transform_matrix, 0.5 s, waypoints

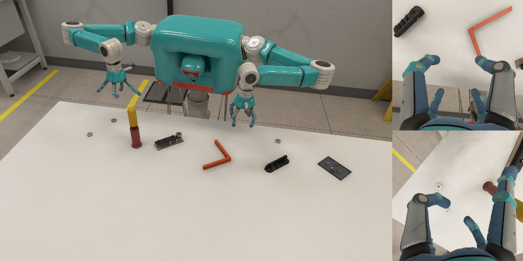R 363 -268 958, -1 0 -100, 98 18 -1, 37, tips 0 -25 111, 92 0 112, 0 25 112, -94 0 111. L 340 280 926, -1 0 -100, 87 -50 0, 86, tips 0 50 123, 50 0 123, 0 -49 123, -50 0 123. Base. Camera 1302 339 1649, -74 -20 -64, -27 96 2
right matrix: -0.181 0.984 -0.007 0.363 0.984 0.181 -0.002 -0.268 -0.001 -0.008 -1.000 0.958; gripper: 0.037; thumb: 0.000 -0.025 0.111; index: 0.092 0.000 0.112; middle: 0.000 0.025 0.112; ring: -0.094 0.000 0.111
left matrix: 0.500 0.866 -0.006 0.340 0.866 -0.500 -0.003 0.280 -0.006 -0.004 -1.000 0.926; gripper: 0.086; thumb: 0.000 0.050 0.123; index: 0.050 0.000 0.123; middle: 0.000 -0.049 0.123; ring: -0.050 0.000 0.123
base: 0.000 0.000 0.000

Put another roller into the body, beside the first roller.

right matrix: -0.173 0.985 0.003 0.328 0.985 0.173 -0.002 -0.345 -0.002 0.002 -1.000 0.794; gripper: 0.038; index: 0.096 0.000 0.108; middle: 0.000 0.026 0.111; ring: -0.097 0.000 0.108
left matrix: 0.500 0.866 -0.006 0.340 0.866 -0.500 -0.003 0.281 -0.006 -0.004 -1.000 0.926; middle: 0.000 -0.050 0.123; ring: -0.051 0.000 0.123
